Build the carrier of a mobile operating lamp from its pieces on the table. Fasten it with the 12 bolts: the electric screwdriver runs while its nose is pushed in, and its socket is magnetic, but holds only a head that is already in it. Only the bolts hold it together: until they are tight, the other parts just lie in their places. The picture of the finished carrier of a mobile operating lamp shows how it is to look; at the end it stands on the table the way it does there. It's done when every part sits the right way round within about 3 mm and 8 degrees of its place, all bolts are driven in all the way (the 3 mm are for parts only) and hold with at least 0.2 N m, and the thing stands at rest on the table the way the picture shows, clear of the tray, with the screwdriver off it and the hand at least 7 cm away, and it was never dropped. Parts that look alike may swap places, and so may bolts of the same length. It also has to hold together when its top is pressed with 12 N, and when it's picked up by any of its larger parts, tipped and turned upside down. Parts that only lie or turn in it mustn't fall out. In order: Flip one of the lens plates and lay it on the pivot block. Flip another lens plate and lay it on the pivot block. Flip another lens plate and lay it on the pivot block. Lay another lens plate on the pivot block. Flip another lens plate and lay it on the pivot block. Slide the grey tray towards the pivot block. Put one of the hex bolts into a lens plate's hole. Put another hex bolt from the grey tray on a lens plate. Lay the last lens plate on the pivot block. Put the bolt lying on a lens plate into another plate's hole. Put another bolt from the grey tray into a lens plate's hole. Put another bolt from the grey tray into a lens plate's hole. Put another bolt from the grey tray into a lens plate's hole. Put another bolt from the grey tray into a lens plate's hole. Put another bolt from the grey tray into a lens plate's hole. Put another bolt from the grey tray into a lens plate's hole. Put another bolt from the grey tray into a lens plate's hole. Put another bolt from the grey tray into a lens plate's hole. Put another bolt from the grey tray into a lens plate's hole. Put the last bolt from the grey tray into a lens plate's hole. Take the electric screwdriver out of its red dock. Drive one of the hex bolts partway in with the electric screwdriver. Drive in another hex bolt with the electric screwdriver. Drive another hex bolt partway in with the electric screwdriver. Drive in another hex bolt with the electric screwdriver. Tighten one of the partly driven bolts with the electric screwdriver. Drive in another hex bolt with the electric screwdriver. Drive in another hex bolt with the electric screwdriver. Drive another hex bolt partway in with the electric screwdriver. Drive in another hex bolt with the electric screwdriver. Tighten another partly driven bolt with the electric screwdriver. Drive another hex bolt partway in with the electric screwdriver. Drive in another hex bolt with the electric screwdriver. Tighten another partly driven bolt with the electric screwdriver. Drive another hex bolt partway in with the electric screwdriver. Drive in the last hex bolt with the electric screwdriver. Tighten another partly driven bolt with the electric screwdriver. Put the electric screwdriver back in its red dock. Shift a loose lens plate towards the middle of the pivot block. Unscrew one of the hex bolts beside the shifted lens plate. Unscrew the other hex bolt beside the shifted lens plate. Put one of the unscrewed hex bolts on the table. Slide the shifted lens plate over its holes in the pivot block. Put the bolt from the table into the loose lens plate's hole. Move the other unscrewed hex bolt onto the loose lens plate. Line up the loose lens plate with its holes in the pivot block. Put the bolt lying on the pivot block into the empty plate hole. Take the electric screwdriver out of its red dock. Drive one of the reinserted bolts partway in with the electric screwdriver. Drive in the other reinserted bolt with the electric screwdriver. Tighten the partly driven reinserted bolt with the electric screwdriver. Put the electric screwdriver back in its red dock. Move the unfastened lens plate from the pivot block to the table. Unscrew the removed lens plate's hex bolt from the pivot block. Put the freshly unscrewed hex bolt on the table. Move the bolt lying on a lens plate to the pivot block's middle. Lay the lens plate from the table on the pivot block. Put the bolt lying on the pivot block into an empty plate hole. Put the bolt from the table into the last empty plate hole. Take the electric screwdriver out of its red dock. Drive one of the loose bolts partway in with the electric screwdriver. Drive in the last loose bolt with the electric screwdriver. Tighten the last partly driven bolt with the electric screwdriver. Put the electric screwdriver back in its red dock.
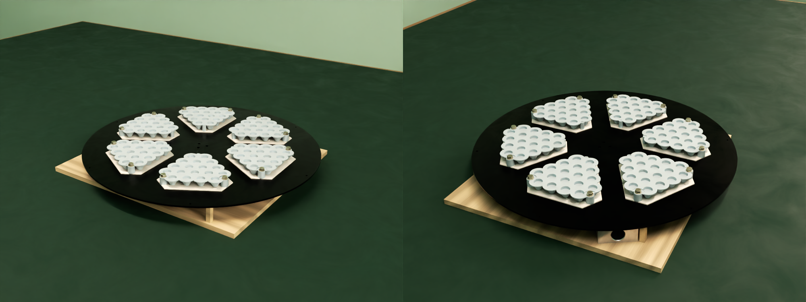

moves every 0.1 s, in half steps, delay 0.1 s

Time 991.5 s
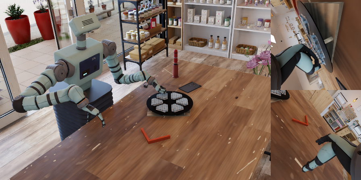C529 R431717557502600500589498454081t513489603i518587605m503589605e337683560 L539741671588546509491497600000t515465589i516455591m506464557e453745742

L501502501
L501502501
hold
L500498500
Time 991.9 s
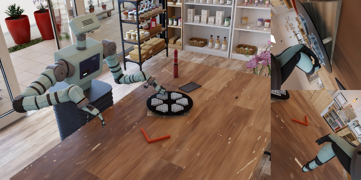C529 R431717557502600500589498454081t513489603i518587605m503589605e337683560 L540742671588546509491497600000t515465589i516455591m506464557e453745742

L500498500
L500498500499500499500
L500498500497500497500
L500500503496500493500
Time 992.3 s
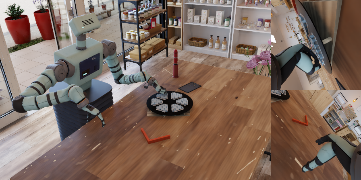C529 R431717557502600500589498454081t513489603i518587605m503589605e337683560 L540742671589545509491498600000t515465589i516455591m506464557e453745741

L499500504493500490500
L496500504492500486500
L496498504490500484500
L496498504492500486500
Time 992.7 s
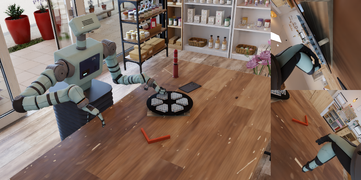C529 R431717557502600500589498454081t513489603i518587605m503589605e337683560 L539742671593537506491505599000t515465589i516455591m506464557e449745743

L496498504493500487500
L497498503494500491500
hold
L500498503
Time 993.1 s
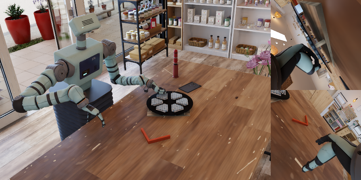C529 R431717557502600500589498454081t513489603i518587605m503589605e337683560 L539742671595531505492509599000t515465589i516455591m506464557e446745743

hold
hold
hold
hold
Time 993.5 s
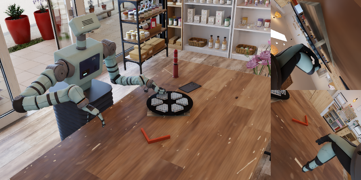C529 R431717557502600500589498454081t513489603i518587605m503589605e337683560 L539742672595531505492509599000t515465589i516455591m506464557e446745744

hold
hold
hold
hold
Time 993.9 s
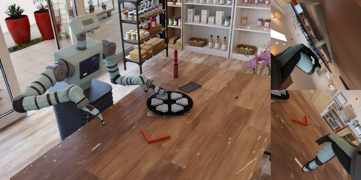C529 R431717557502600500589498454081t513489603i518587605m503589605e337683560 L539742672595531505492509599000t515465589i516455591m506464557e446745744

hold
hold
hold
hold
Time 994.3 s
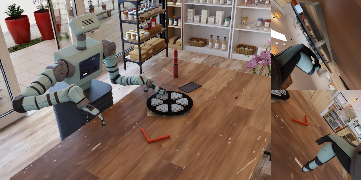C529 R431717557502600500589498454081t513489603i518587605m503589605e337683560 L539742672595531505492509599000t515465589i516455591m506464557e446745744

hold
hold
hold
hold
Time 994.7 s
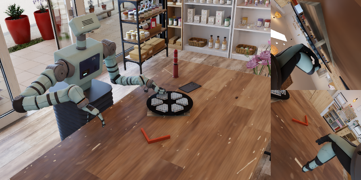C529 R431717557502600500589498454081t513489603i518587605m503589605e337683560 L539742672595531505492509599000t515465589i516455591m506464557e446745744

hold
hold
hold
hold
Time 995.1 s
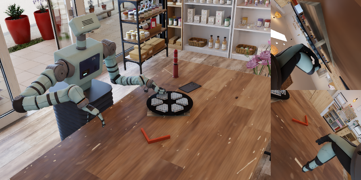C529 R431717557502600500589498454081t513489603i518587605m503589605e337683560 L539742672595531505492509599000t515465589i516455591m506464557e446745744

hold
hold
hold
hold
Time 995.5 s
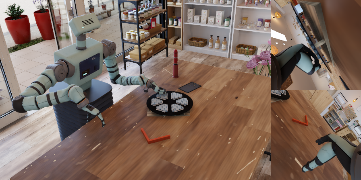C529 R431717557502600500589498454081t513489603i518587605m503589605e337683560 L539742672595531505492509599000t515465589i516455591m506464557e446745744

hold
hold
hold
hold
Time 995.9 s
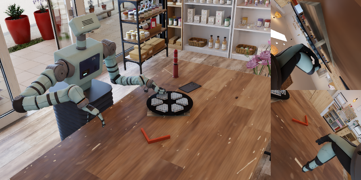C529 R431717557502600500589498454081t513489603i518587605m503589605e337683560 L539742672595531505492509599000t515465589i516455591m506464557e446745744

hold
hold
hold
hold
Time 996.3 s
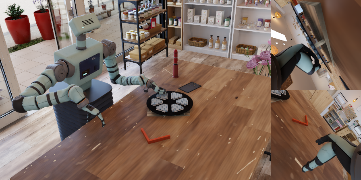C529 R431717557502600500589498454081t513489603i518587605m503589605e337683560 L539742672595531505492509599000t515465589i516455591m506464557e446745744

hold
hold
hold
hold
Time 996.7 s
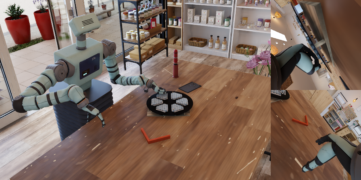C529 R431717557502600500589498454081t513489603i518587605m503589605e337683560 L539742672595531505492509599000t515465589i516455591m506464557e446745744

hold
hold
hold
hold
hold
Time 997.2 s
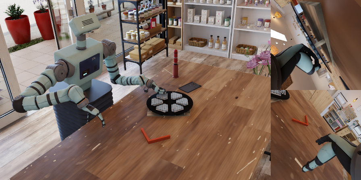C529 R431717557502600500589498454081t513489603i518587605m503589605e337683560 L539742672595531505492509599000t515465589i516455591m506464557e446745744

hold
hold
hold
hold
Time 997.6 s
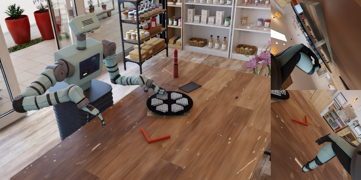C529 R431717557502600500589498454081t513489603i518587605m503589605e337683560 L539742672595531505492509599000t515465589i516455591m506464557e446745744

hold
hold
hold
hold
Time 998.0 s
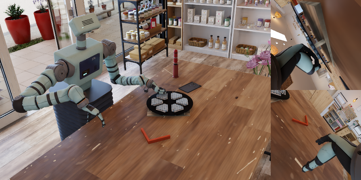C529 R431717557502600500589498454081t513489603i518587605m503589605e337683560 L539742672595531505492509599000t515465589i516455591m506464557e446745744

hold
hold
hold
hold
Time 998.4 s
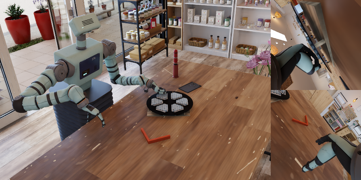C529 R431717557502600500589498454081t513489603i518587605m503589605e337683560 L539742672595531505492509599000t515465589i516455591m506464557e446745744

hold
hold
hold
hold
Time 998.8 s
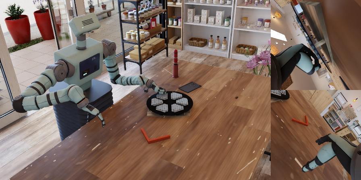C529 R431717557502600500589498454081t513489603i518587605m503589605e337683560 L539742672595531505492509599000t515465589i516455591m506464557e446745744

hold
hold
hold
hold
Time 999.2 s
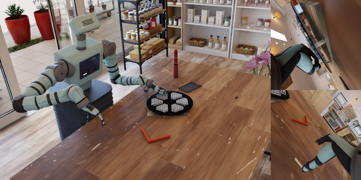C529 R431717557502600500589498454081t513489603i518587605m503589605e337683560 L539742672595531505492509599000t515465589i516455591m506464557e446745744

hold
hold
hold
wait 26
L497498503t500501501i500499501m499500502
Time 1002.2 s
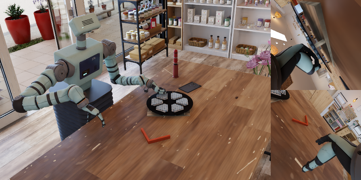C529 R431717557502600500589498454081t513489603i518587605m503589605e337683560 L539742672595531505492509599000t515465589i516455591m506464557e446745744

Lt500503501i500497501m499500504
Lm500500505
Lt500503501
hold
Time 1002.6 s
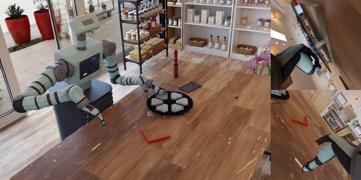C529 R431717557502600500589498454081t513489603i518587605m503589605e337683560 L538742672595531505492509599000t515467590i516453592m505464561e445745744

hold
L497496503
hold
hold
